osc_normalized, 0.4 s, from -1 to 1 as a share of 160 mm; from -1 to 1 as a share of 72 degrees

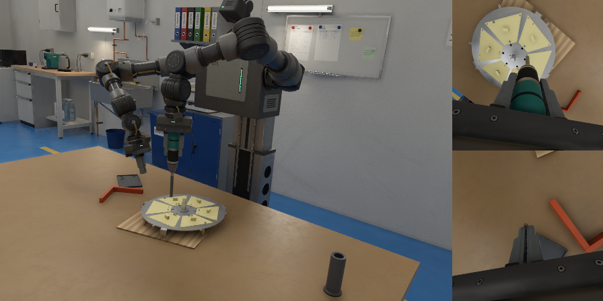R 399 -201 835, -4 33 -94, 99 16 1, 2. L 540 118 1016, 1 0 -100, 63 -77 1, 36. Base. Camera 1363 953 1353, -77 -58 -26, -61 79 7

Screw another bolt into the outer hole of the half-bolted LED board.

[0.280, 0.466, 0.107, 0.421, -0.011, -0.220, 1.00, -0.118, -0.504, 0.106, 0.003, 0.000, -0.230, 1.00, 0.000, 0.000, 0.000]
